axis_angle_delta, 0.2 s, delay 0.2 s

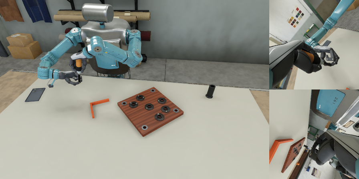R 579 -34 924, 32 87 -37, -94 35 0, 0, tips 18 40 106, 19 54 108, 6 45 65. L 585 -18 1032, 6 -24 -97, -5 97 -25, 22, tips 15 -23 124, 24 -61 126, 7 -57 126. Base. Camera 1351 481 1550, -76 -16 -63, -18 98 -3

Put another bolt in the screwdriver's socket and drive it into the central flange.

right position: 0.0 0.0 0.0; thumb: 0.0 0.2 0.0; index: 0.0 -0.2 -0.1; middle: 0.0 0.0 0.1
left position: -0.1 -0.2 0.0; rotation: -0.07 -0.21 -0.98 12.8; gripper: 0.7; thumb: 0.1 -1.1 -0.2; index: -0.1 0.6 -0.2; middle: 0.0 0.3 -0.1
